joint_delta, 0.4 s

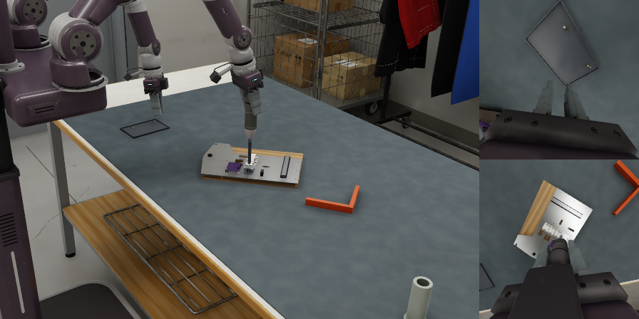R joints 6 41 20 86 0 18 0, 550 -243 219, 25 -3 -97, -10 -99 0, 36. L joints 7 59 28 75 28 20 -79, 481 204 72, 3 -16 -99, 71 70 -9, 24. Torso joints 817. Base. Camera -430 -1482 845, 54 71 -45, 80 -59 2

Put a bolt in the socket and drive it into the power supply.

R497497501503484497517490 L516563459447312513462500 B500500500
